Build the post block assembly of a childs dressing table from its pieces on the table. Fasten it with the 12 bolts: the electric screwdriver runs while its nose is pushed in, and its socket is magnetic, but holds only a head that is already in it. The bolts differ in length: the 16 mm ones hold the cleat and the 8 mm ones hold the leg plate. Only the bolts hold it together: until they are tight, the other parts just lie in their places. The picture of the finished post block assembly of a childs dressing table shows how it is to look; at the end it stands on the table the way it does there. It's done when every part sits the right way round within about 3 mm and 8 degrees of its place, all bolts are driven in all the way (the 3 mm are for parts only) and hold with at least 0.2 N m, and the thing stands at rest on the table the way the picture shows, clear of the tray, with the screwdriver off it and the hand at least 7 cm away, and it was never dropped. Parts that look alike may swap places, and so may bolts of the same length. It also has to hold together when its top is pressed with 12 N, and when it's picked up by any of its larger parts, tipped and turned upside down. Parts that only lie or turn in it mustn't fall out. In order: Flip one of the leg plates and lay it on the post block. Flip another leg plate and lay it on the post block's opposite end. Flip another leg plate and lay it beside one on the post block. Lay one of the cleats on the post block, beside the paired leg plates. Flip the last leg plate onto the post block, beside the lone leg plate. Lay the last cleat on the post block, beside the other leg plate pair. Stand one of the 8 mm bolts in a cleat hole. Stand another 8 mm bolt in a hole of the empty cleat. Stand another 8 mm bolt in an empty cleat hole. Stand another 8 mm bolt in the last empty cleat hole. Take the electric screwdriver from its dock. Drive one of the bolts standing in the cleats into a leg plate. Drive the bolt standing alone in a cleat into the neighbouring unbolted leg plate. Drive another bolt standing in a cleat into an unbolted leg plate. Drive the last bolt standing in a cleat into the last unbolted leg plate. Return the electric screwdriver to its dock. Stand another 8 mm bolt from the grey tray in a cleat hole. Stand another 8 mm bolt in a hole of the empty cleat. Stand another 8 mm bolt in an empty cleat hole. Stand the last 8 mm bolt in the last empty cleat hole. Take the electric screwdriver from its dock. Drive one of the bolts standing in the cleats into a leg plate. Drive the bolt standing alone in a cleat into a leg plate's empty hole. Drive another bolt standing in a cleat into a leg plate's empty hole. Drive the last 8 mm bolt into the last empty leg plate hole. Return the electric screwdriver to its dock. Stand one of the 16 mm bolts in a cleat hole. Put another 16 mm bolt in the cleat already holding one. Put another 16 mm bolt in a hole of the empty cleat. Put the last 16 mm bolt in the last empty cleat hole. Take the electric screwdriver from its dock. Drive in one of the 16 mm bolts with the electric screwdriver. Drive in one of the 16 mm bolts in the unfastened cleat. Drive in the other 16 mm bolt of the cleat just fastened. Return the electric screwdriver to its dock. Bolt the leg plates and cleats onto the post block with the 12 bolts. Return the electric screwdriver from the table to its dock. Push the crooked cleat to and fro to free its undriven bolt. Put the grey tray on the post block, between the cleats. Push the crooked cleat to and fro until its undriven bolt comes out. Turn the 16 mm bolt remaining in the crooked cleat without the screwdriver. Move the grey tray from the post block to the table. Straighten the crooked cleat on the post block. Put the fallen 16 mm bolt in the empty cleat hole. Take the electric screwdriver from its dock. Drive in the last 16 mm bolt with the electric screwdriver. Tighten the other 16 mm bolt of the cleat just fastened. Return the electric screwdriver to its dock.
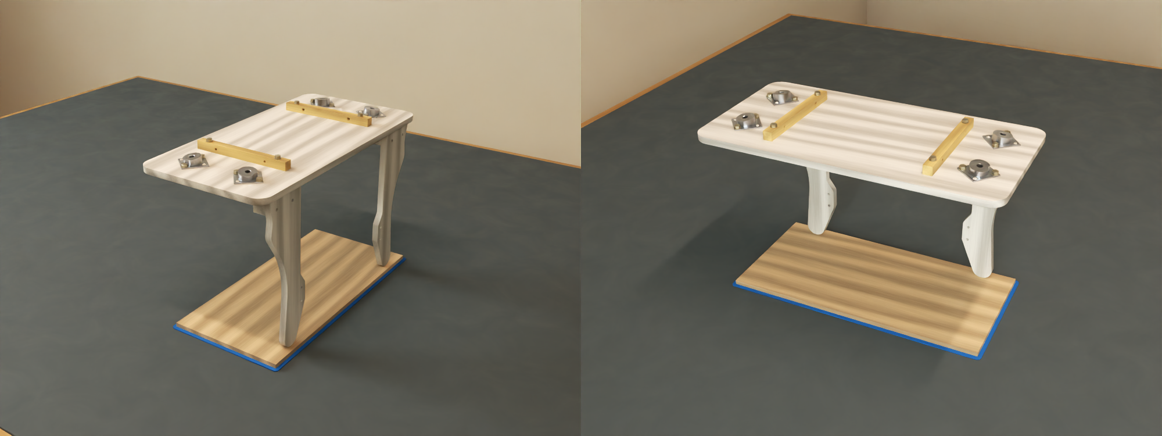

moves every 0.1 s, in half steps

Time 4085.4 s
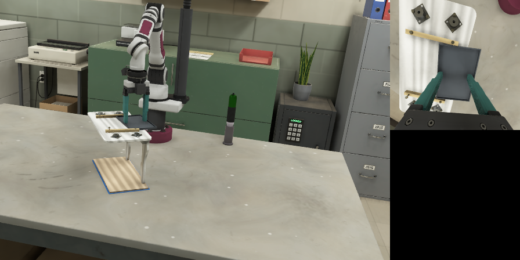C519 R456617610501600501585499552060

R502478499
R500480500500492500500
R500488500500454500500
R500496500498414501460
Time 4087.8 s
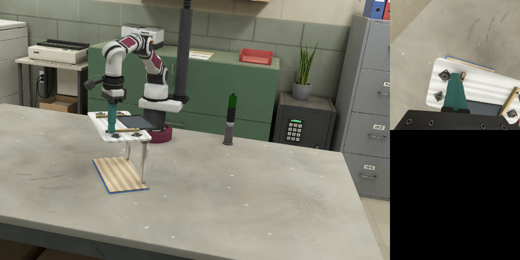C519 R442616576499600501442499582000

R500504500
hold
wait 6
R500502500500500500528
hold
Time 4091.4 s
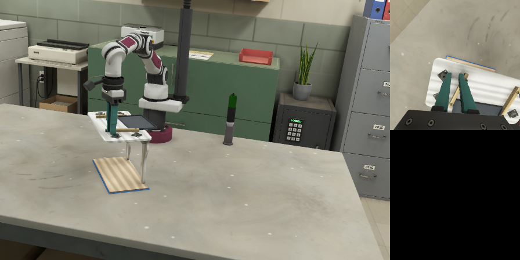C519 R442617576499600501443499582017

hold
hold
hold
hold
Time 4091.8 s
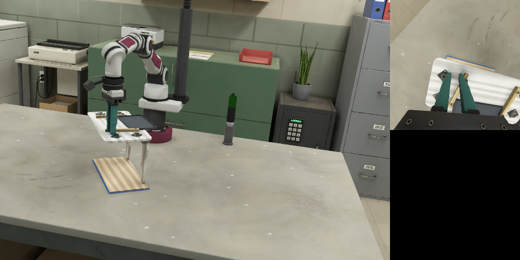C519 R442617576499600501443499583018

hold
hold
hold
hold
hold
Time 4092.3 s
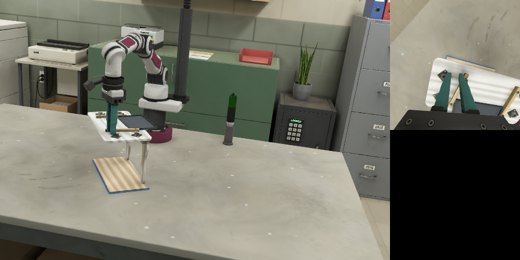C519 R442617576499600501444499583018

hold
hold
hold
hold
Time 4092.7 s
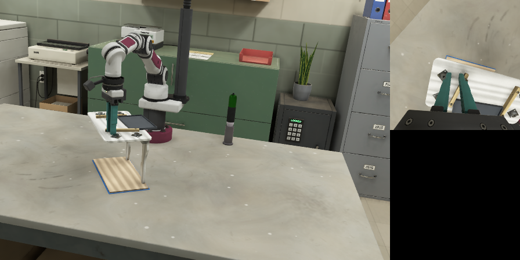C519 R442617576499600501444499583018

hold
hold
hold
hold
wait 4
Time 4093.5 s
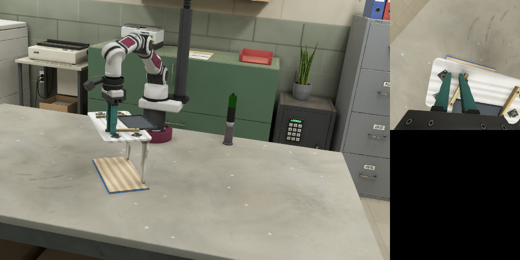C519 R442617576499600501444499583018

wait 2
R499500498
hold
R497500500
hold
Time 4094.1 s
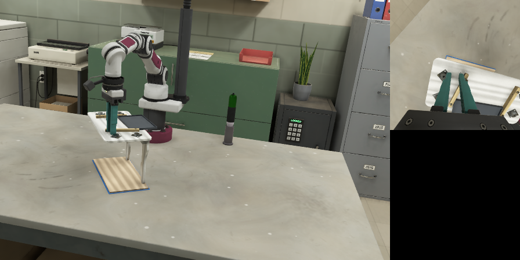C519 R442617576499600501444499583018

hold
hold
hold
hold
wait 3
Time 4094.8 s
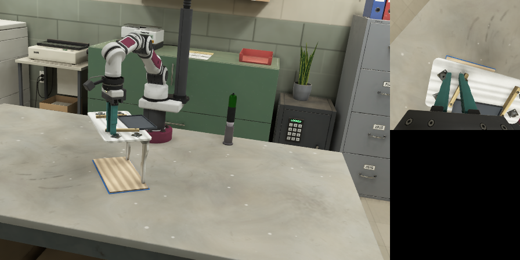C519 R442617576499600501444499583018

hold
hold
hold
hold
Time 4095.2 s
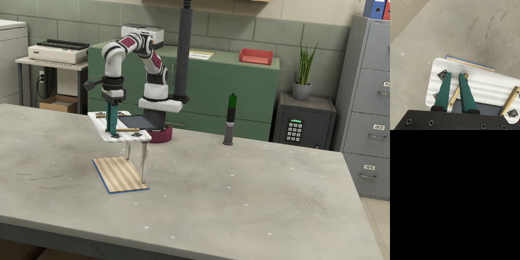C519 R442617576499600501444499583018

hold
hold
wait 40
R497500500500498500491
hold
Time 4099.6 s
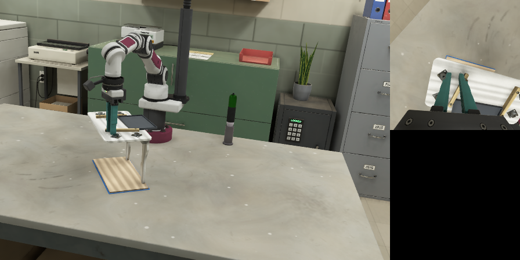C519 R441617576499600501443499582016

R498500501
hold
hold
R500494500
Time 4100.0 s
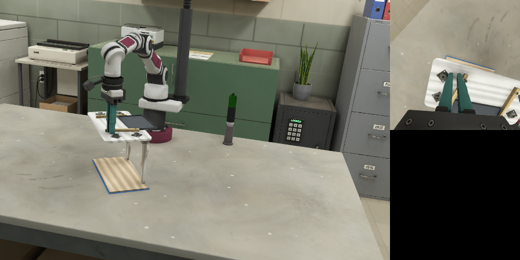C519 R441617577499600501443499582009

R500486500
R500480500
R500480500
R500486500500514500500
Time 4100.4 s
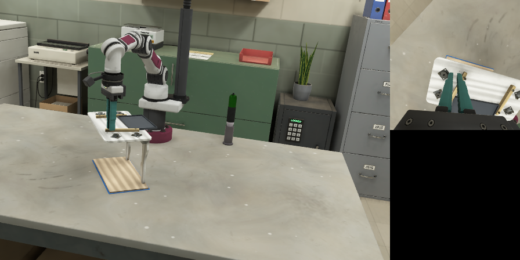C519 R441614577499600501443499582009

R500494500500532500500
R506498498500530500500
R514498492500514500540
R511500492500504500540
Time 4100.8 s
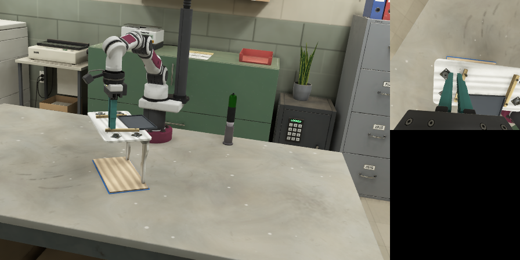C519 R442612576499600501457499590009

R505500496500500500540
R502500499500500500540
R502500499500500500540
R500500500500500500529
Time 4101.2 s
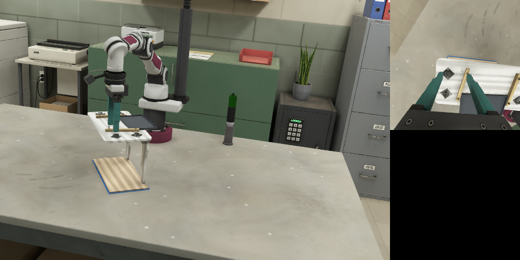C519 R443613575499600501457499591065

hold
hold
hold
R500506500
R500516500
